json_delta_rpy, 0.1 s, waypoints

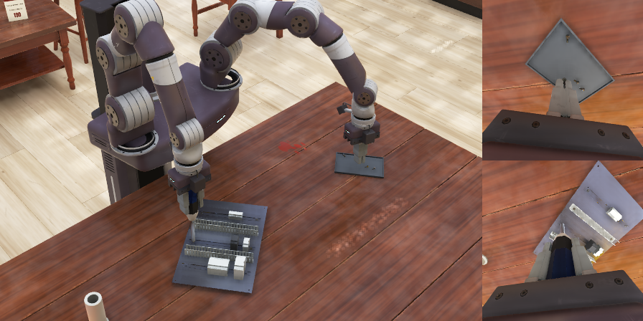R 304 -241 148, 0 0 -100, 26 97 0, 33. L 502 298 47, 9 -5 -100, 49 87 0, 2. Base. Camera 1071 -1062 1218, -46 62 -64, 80 60 1

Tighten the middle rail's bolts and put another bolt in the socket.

{"right": {"position": {"x": 0.1, "y": 0.6, "z": -3.2}, "rotation": {"roll": 0.5, "pitch": 0.2, "yaw": 0.0}, "grip": 0.00}, "left": {"position": {"x": -0.2, "y": 0.4, "z": 0.3}, "rotation": {"roll": 0.0, "pitch": 0.1, "yaw": 0.0}, "grip": 0.00}}
